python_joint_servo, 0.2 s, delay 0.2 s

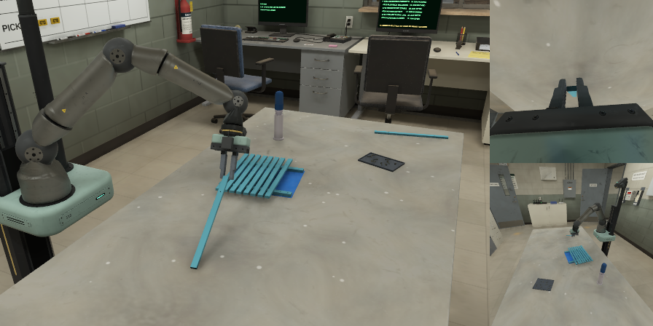R joints -40 41 -12 80 -19 70 119, 567 225 131, 8 -46 -89, 98 18 0, 17. Torso joints 429. Base. Camera 1147 -813 725, -41 81 -42, 90 44 -2
arm.servo_j([-0.704, 0.724, -0.208, 1.398, -0.336, 1.229, 2.070])
arm.gripper.move(0.017)
torso.move(0.429)
base.move(0.000, 0.000, 0.000)

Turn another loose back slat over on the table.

arm.servo_j([-0.550, 0.740, -0.071, 1.509, -0.154, 0.952, 1.982])
arm.gripper.move(0.013)
